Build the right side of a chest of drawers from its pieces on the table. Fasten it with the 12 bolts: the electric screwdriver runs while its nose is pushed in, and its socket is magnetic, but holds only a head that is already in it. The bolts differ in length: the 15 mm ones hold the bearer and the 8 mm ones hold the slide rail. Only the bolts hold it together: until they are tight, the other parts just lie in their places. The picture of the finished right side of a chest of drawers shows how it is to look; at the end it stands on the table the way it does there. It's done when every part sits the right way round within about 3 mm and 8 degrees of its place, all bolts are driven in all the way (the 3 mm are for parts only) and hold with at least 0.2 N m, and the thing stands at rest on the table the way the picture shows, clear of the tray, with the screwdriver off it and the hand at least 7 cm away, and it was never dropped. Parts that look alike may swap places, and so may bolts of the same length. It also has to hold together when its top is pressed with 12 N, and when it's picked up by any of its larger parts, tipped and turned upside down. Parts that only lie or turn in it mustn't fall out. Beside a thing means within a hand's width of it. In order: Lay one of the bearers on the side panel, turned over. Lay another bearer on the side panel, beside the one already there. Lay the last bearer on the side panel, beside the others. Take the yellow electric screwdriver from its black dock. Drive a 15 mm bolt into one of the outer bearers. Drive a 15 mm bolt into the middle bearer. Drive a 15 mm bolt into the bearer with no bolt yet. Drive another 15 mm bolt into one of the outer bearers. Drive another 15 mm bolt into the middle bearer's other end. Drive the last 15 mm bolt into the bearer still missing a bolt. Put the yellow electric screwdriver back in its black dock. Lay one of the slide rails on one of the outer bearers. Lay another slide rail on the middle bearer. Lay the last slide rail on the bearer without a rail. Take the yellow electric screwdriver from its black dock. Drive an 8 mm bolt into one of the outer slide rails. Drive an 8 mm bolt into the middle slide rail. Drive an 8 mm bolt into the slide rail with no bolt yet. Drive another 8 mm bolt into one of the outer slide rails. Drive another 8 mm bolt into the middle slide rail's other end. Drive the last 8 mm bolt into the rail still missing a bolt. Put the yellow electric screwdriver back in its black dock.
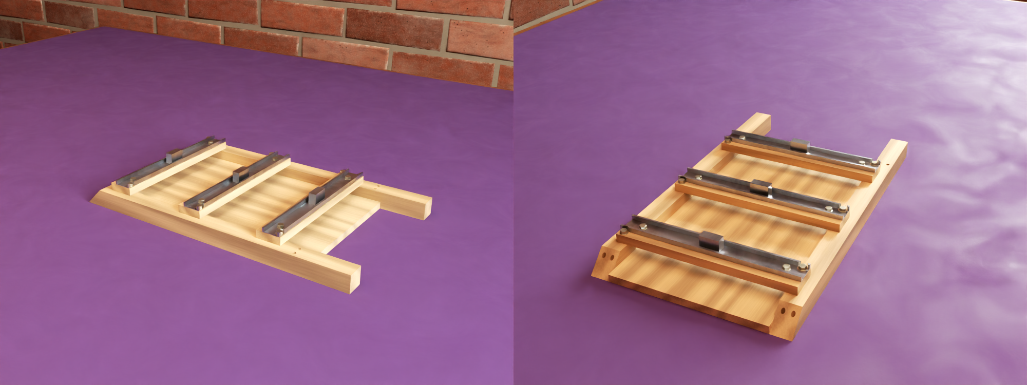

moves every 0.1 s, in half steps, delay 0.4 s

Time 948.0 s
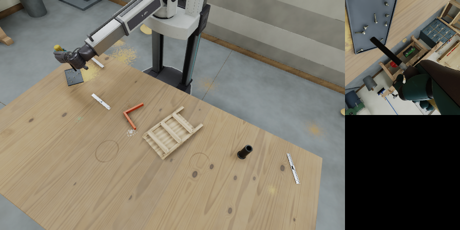C557 R351696486473515595416545469000t536565602i519532574m505529574r492526568l480527568e402666464

R446552475497464446500r500501491
R449566477497466450500
R457570479497470454500
R467570480498476462500
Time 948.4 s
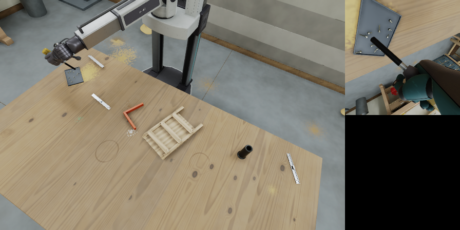C557 R340699478458528586451573453000t536565602i519532574m505529574r491526568l480527568e388659464

R479564485498484474500
R489558491497490484500
R496546496498496492500
R500524498498498496500
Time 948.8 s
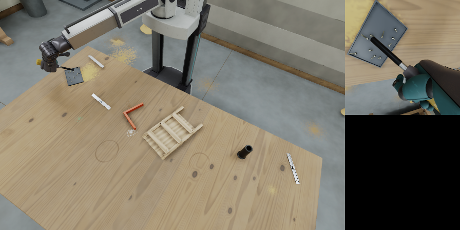C557 R330713473451543576490584446000t536565602i519532574m505529574r491526568l480527568e372664463

hold
hold
R500498500i502499494l503501485
hold
